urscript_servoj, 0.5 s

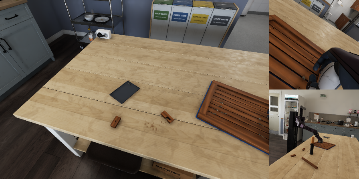R joints 77 64 -95 64 82 -35 28, 585 -456 808, 7 13 -99, 94 -33 2, 4, tips 14 27 90, 15 52 92, 6 37 62, -8 34 55, -18 33 50. Torso joints 584. Base. Head 16 47. Camera 127 19 1305, 65 19 -73, 28 -96 0
servoj([1.3472, 1.1143, -1.6500, 1.1137, 1.4336, -0.6080, 0.4953])
rq_move(242)
set_thumb([0.014, 0.027, 0.090])
set_index([0.015, 0.052, 0.092])
set_middle([0.006, 0.037, 0.062])
set_ring([-0.008, 0.034, 0.055])
set_little([-0.018, 0.033, 0.050])
set_torso([0.584])
set_base([0.000, 0.000, 0.0000])
set_head([0.2859, 0.8197])

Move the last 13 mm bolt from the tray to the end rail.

servoj([1.4490, 1.0414, -1.7097, 1.3151, 1.0953, -0.6947, 1.1738])
set_index([0.015, 0.051, 0.091])
set_middle([0.006, 0.036, 0.062])
set_little([-0.017, 0.033, 0.050])
set_torso([0.581])
set_base([0.000, 0.000, -0.0002])
